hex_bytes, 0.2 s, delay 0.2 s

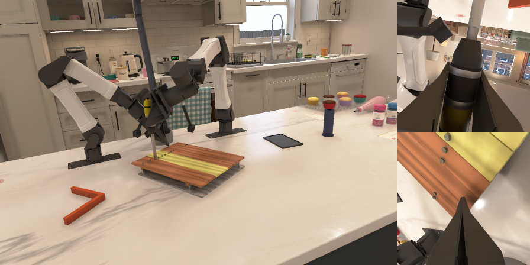R -149 359 1013, 66 75 -2, -75 66 0, 0. L -182 241 897, -92 39 -5, 5 0 -100, 32. Camera 412, -2 30 95, 100 7 0

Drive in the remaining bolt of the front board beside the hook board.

800800800800800800FFF800800800800800800B5E
